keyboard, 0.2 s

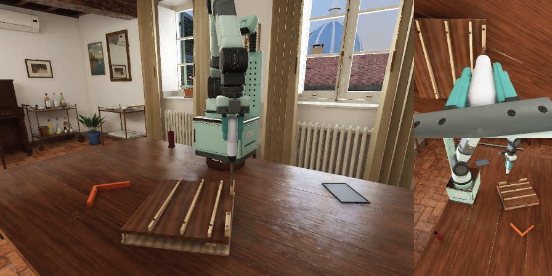R 78 165 682, 1 100 2, 100 -1 4, 34. Camera 406, 0 24 97, 100 1 0

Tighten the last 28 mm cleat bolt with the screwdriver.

> d1 r5 w1 x34
